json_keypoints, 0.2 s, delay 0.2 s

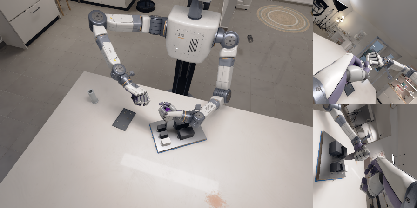R 564 -139 984, 53 31 -79, -1 93 37, 3, tips 18 34 106, 18 61 108, 7 43 74, -10 40 66, -21 39 59. L 520 -53 995, -49 -87 6, -86 47 -21, 0, tips 38 -65 101, 20 -36 72, 5 -35 72, -9 -30 70, -23 -31 70. Base. Camera 1045 81 1784, -54 -16 -83, -30 95 2
{"right": {"points": [500.0, -176.7, 1078.8, 563.7, -150.1, 980.0, 563.6, -128.2, 988.6], "thumb": [17.6, 33.7, 106.4], "index": [18.3, 61.0, 107.9], "middle": [6.5, 43.4, 74.3], "ring": [-9.6, 40.0, 66.0], "little": [-21.2, 39.2, 59.3]}, "left": {"points": [577.8, 51.7, 987.9, 510.9, -48.3, 992.9, 528.1, -57.6, 997.0], "thumb": [38.3, -65.3, 101.1], "index": [19.8, -35.5, 71.9], "middle": [5.1, -34.6, 72.1], "ring": [-8.9, -30.2, 70.2], "little": [-22.6, -31.1, 70.2]}, "base": [0.0, 0.0, 0.000]}

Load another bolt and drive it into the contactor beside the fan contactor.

{"right": {"points": [499.8, -176.6, 1079.0, 563.5, -150.1, 980.1, 563.4, -128.2, 988.7], "thumb": [17.5, 33.2, 106.3], "index": [18.1, 60.7, 108.3], "middle": [6.5, 43.4, 74.5], "ring": [-9.6, 40.0, 66.3], "little": [-21.0, 38.8, 59.4]}, "left": {"points": [577.9, 49.1, 989.4, 511.1, -51.0, 993.6, 528.3, -60.3, 997.6], "thumb": [34.3, -68.2, 100.1], "index": [21.6, -42.6, 52.9], "middle": [4.5, -40.6, 51.1], "ring": [-10.6, -41.2, 46.2], "little": [-22.6, -40.4, 45.0]}, "base": [0.0, -0.2, 0.000]}
